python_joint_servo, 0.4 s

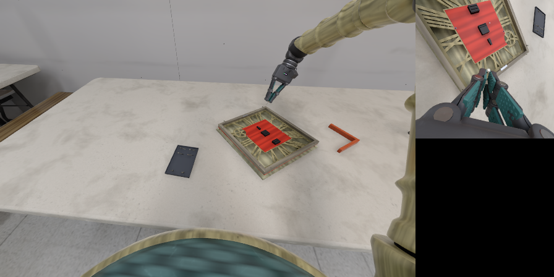R joints 133 12 8 72 7 -81 6, 833 -216 878, -33 36 -87, 20 93 31, 6. Torso joints 411. Base. Head 6 44. Camera 131 8 1263, 71 8 -70, 11 -99 0
arm.servo_j([2.315, 0.209, 0.144, 1.264, 0.119, -1.415, 0.098])
arm.gripper.move(0.006)
torso.move(0.411)
base.move(0.000, 0.000, 0.000)
head.move(0.109, 0.775)

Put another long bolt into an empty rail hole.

arm.servo_j([2.259, 0.213, 0.087, 1.152, 0.219, -1.508, 0.334])
arm.gripper.move(0.000)
